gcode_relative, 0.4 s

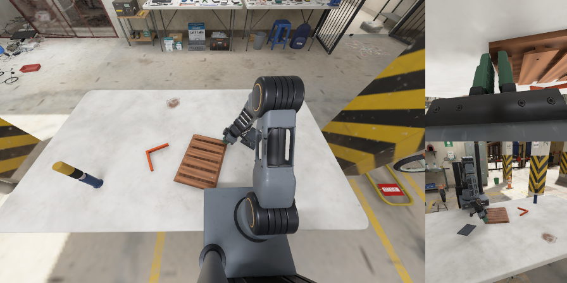R 477 71 34, 11 36 -93, -96 30 0, 10. Base. Camera 10 164 733, 55 -2 -83, -3 -100 0

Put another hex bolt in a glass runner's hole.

G91 G1 X0.2 Y-1.2 Z12.9 A-1.0 B0.8 C-0.3 S10.1
